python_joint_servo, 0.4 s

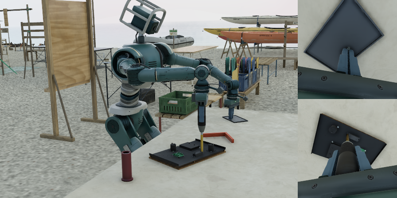R joints 84 55 -80 71 -95 93 3, 538 -408 945, 0 0 -100, 23 -97 0, 36. L joints 70 46 -92 81 -100 75 21, 493 290 776, -5 2 -100, -26 -96 -1, 2. Torso joints 381. Base. Camera 1062 -1982 1379, -44 88 -20, 90 44 -3
right.servo_j([1.458, 0.954, -1.393, 1.239, -1.661, 1.627, 0.045])
right.gripper.move(0.036)
left.servo_j([1.225, 0.809, -1.598, 1.414, -1.751, 1.314, 0.369])
left.gripper.move(0.002)
torso.move(0.381)
base.move(0.000, 0.000, 0.000)

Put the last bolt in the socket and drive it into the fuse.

right.servo_j([1.445, 0.952, -1.395, 1.234, -1.664, 1.612, 0.041])
right.gripper.move(0.000)
left.servo_j([1.223, 0.806, -1.599, 1.409, -1.751, 1.313, 0.367])
left.gripper.move(0.000)
